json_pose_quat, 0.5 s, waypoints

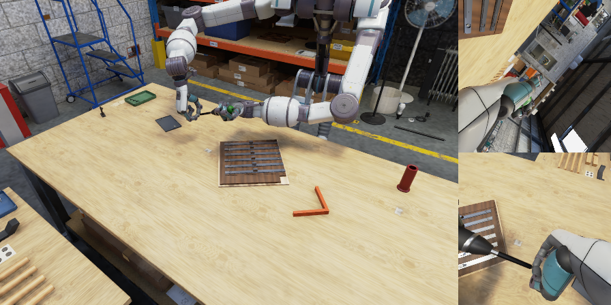R 567 -419 138, -51 37 -78, 79 -15 -59, 0, tips 24 50 133, 28 65 135, 9 55 84. L 630 -251 295, 43 -26 86, -90 -6 43, 0, tips 85 -117 98, 32 -63 104, 7 -55 95. Base. Camera 1591 313 844, -70 -39 -60, -47 88 -3
{"right": {"position": [0.567, -0.419, 0.138], "rotation": [0.319, -0.752, -0.568, 0.097], "gripper": 0.000, "thumb": [0.024, 0.050, 0.133], "index": [0.028, 0.065, 0.135], "middle": [0.009, 0.055, 0.084]}, "left": {"position": [0.630, -0.251, 0.295], "rotation": [0.681, 0.253, 0.065, 0.684], "gripper": 0.000, "thumb": [0.085, -0.117, 0.098], "index": [0.032, -0.063, 0.104], "middle": [0.007, -0.055, 0.095]}, "base": [0.000, 0.000, 0.000]}

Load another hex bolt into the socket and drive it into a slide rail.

{"right": {"position": [0.566, -0.424, 0.136], "rotation": [0.308, -0.760, -0.567, 0.083], "thumb": [0.026, 0.053, 0.131], "index": [0.028, 0.063, 0.135]}, "left": {"position": [0.630, -0.251, 0.297], "rotation": [0.680, 0.255, 0.063, 0.685], "thumb": [0.083, -0.118, 0.099], "index": [0.032, -0.062, 0.101], "middle": [0.007, -0.056, 0.091]}, "base": [0.001, 0.000, 0.000]}
